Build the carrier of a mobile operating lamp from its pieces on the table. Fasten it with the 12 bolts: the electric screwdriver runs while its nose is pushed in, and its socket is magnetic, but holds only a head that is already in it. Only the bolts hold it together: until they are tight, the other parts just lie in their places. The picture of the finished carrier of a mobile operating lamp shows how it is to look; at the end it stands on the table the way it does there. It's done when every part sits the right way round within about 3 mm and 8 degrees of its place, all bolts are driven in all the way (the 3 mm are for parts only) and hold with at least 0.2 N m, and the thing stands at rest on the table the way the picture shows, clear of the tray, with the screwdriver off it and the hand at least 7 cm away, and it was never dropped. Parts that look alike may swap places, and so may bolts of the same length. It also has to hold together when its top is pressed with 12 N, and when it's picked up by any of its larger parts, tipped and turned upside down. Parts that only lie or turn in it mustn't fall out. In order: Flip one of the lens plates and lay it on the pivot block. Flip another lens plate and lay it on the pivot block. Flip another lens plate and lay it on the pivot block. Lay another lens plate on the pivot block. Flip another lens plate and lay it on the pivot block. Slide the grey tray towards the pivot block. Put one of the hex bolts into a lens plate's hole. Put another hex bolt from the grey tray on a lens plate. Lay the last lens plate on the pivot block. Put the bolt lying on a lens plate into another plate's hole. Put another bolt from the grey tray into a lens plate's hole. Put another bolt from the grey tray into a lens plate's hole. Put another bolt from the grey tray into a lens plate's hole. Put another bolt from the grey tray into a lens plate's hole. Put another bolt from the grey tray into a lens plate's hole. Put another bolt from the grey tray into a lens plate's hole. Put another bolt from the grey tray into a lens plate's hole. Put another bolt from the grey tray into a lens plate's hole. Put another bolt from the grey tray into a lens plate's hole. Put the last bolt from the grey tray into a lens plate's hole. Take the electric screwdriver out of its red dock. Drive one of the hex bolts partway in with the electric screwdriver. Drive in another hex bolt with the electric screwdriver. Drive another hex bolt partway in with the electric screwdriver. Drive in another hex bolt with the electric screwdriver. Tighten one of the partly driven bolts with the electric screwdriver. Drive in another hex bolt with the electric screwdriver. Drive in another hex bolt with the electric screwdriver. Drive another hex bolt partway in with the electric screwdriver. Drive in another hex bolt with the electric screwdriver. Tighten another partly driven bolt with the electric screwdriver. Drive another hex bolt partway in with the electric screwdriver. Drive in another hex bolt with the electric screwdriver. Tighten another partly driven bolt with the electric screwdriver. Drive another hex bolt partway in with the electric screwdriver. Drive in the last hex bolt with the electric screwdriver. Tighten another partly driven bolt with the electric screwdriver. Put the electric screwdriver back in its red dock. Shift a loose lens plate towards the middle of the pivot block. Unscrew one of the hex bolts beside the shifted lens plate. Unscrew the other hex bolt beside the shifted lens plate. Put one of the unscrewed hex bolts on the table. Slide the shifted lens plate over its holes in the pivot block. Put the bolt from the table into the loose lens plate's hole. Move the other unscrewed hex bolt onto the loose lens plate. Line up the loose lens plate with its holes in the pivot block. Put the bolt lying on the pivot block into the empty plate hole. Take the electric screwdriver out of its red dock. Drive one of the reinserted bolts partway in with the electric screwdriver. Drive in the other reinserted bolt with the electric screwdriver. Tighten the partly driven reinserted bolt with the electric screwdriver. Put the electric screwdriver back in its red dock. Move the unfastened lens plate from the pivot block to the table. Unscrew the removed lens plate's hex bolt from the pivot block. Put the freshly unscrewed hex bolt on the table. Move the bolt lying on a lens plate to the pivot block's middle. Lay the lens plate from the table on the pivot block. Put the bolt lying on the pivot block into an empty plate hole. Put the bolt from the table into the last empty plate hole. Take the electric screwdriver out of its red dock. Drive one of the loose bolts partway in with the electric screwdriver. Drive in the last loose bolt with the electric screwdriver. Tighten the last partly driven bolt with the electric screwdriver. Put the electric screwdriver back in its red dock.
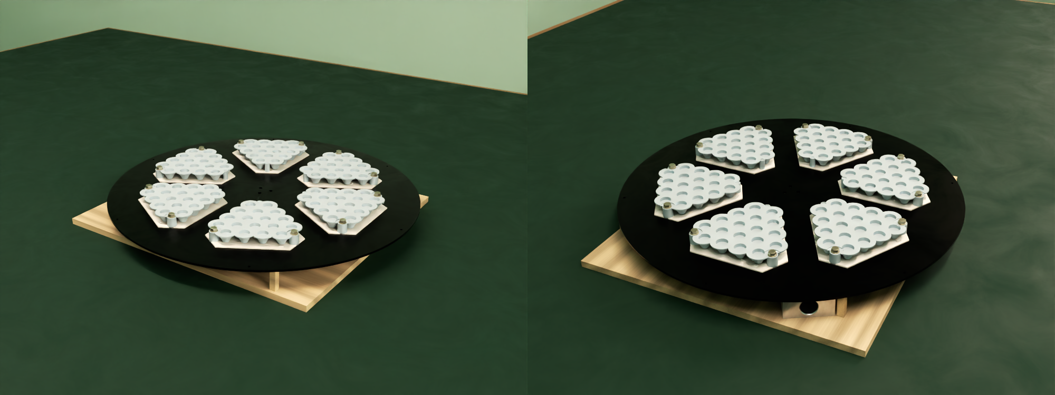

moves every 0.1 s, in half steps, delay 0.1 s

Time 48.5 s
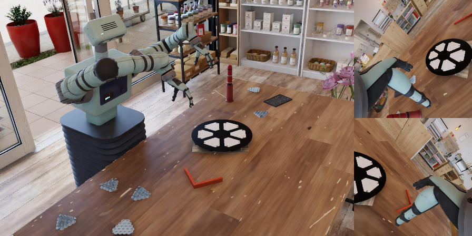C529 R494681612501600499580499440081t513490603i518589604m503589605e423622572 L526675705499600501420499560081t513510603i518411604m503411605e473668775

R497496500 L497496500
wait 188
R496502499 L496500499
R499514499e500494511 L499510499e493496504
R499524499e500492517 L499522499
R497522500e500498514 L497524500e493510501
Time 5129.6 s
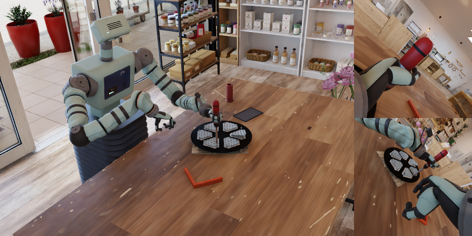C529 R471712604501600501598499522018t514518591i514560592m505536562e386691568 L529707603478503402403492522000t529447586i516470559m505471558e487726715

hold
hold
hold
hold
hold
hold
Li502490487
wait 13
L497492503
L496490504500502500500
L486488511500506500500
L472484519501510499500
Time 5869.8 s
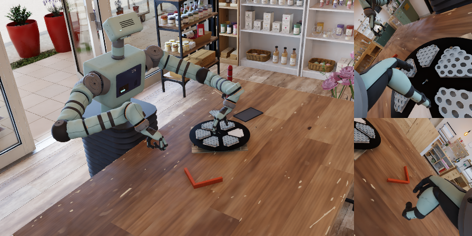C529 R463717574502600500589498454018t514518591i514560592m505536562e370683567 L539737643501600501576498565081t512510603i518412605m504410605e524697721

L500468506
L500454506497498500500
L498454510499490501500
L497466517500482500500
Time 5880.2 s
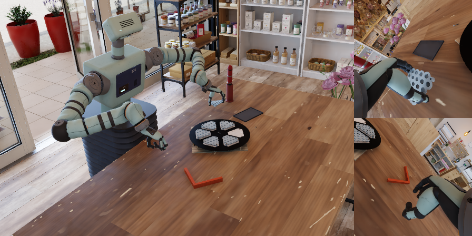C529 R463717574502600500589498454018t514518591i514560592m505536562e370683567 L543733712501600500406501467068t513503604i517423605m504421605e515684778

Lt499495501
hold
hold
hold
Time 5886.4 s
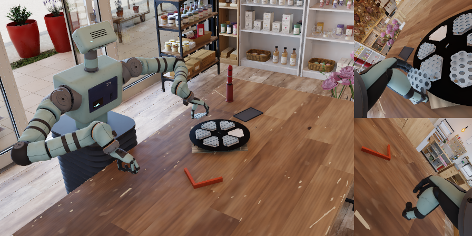C529 R437717536502600500589498454018t514518591i514560592m505536562e344683529 L517733674500600501406501466067t513502604i518424605m504421605e489685739

L531500481500486500500
L541500474500482500500
L546498469499480499500
L547496468499478499500
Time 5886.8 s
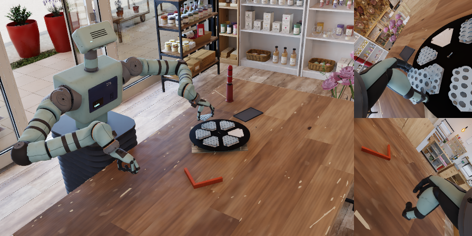C529 R437717536502600500589498454018t514518591i514560592m505536562e344683529 L526733669500600501411500454067t513502604i518424605m504421605e494688730

L550494468501478499500
L551496469500478497500t499496500
L553498468499478499500
L551498467499478499500
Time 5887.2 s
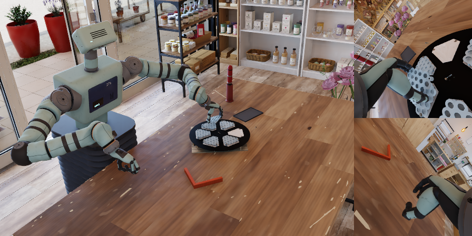C529 R437717536502600500589498454018t514518591i514560592m505536562e344683529 L538733662500600501421501439066t512502604i518424605m504421605e498691717

L551496467499478499500e511516434
L551496469500480497500
L550498471500480497500t501497501
L550498471500478497500
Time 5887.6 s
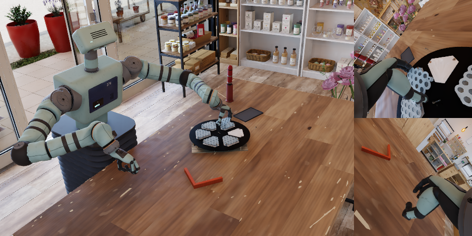C529 R437717536502600500589498454018t514518591i514560592m505536562e344683529 L550733654499600501432501426066t512502604i518424605m504421605e500692702

L550502468499478499500
L546504469499482499500
L533506479500486497500
L520506489499490496500
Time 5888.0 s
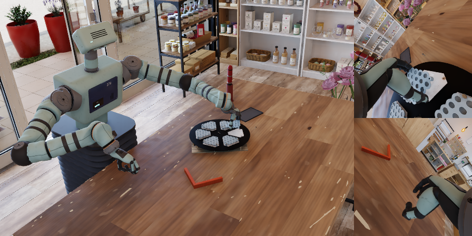C529 R437717536502600500589498454018t514518591i514560592m505536562e344683529 L559735648499600502444501417067t512502605i518424605m504421605e500691686

L510506496
L501504501
hold
hold
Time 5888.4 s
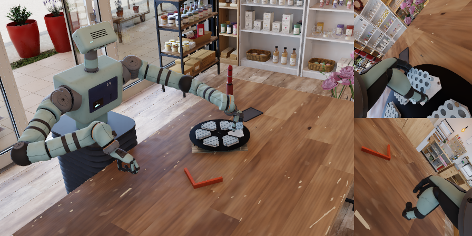C529 R437717536502600500589498454018t514518591i514560592m505536562e343683529 L561736647500600501445501416067t512502605i518424605m504421605e500691684

hold
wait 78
L499498501503498503500
L499500501503498506500
L499504501503498509500
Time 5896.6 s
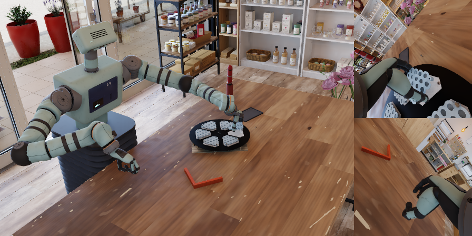C529 R437717536502600500589498454018t514518591i514560592m505536562e343683529 L561737647499600502446501416067t512502605i518424605m504421605e500691682

L499506504504498510500
L496506504506498509500
L496506504506498509500
L497506503504498510500
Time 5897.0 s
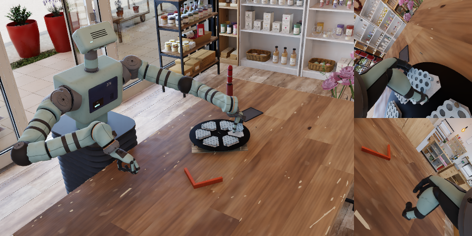C529 R437717536502600500589498454018t514518591i514560592m505536562e343683529 L561739647491599505447500415067t512502605i518424605m504421605e499690676

L499504501503498509500
L497504503
L496502504
L496502504
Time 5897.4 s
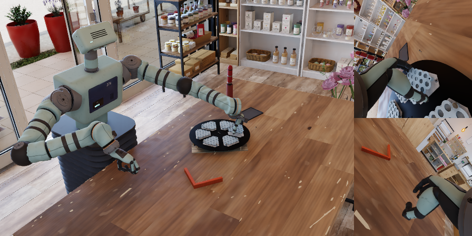C529 R437717536502600500589498454018t514518591i514560592m505536562e343683529 L561741647486599507448499414067t512502605i518424605m504421605e498689672

L497502506
L496502504
L496502504
L497502503
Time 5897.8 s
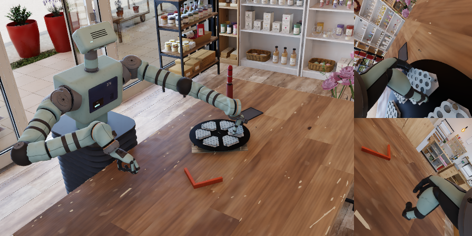C529 R437717536502600500589498454018t514518591i514560592m505536562e343683529 L561742648486599507448499414067t512502605i518424605m504421605e498689672

L497502503
L496502504
L496504504
hold
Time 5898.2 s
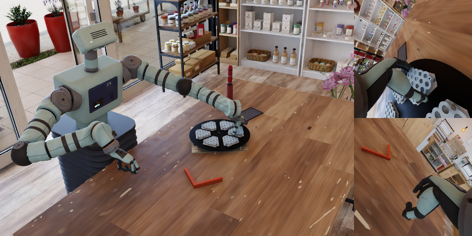C529 R437717536502600500589498454018t514518591i514560592m505536562e343683529 L561744648486599507448499414067t512502605i518424605m504421605e497690671

L496496504
hold
hold
L496496501
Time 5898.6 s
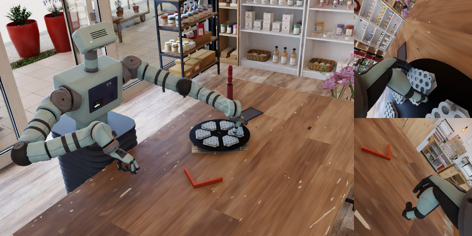C529 R437717536502600500589498454018t514518591i514560592m505536562e343683529 L561744648486599507448499414067t512502605i518424605m504421605e497690671

hold
hold
hold
L496496504
hold
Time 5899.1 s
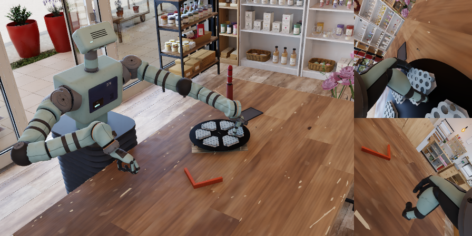C529 R437717536502600500589498454018t514518591i514560592m505536562e343683529 L561744648486599507448499414067t512502605i518424605m504421605e497689671

hold
hold
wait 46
L496496501
hold
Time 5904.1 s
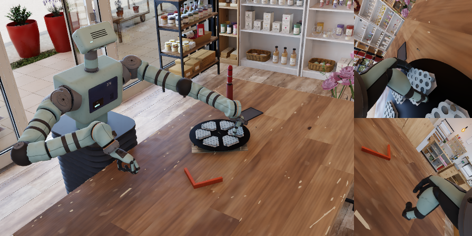C529 R437717536502600500589498454018t514518591i514560592m505536562e343683529 L561744648486599507448499414067t512502605i518424605m504421605e497689671

L494496500
L493496499
hold
L494494500
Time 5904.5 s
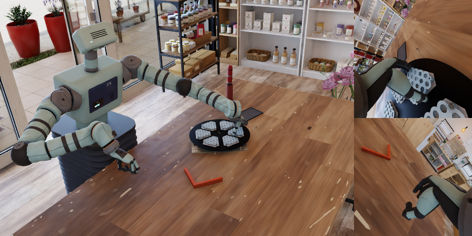C529 R437717536502600500589498454018t514518591i514560592m505536562e343683529 L561744647486599507448499414067t512501605i518423605m504421605e497689670

hold
L493496501
hold
hold
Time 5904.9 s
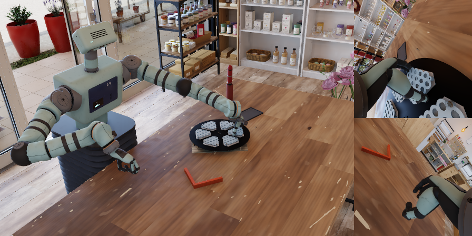C529 R437717536502600500589498454018t514518591i514560592m505536562e343683529 L561743647486599507448499415066t512501605i518424605m504421605e497690671

hold
hold
Lt500498500i500502500
Lt500499500i500501500m500501500
Lt500501500i500499500m500499500
Lt500501500i500498500m500498500
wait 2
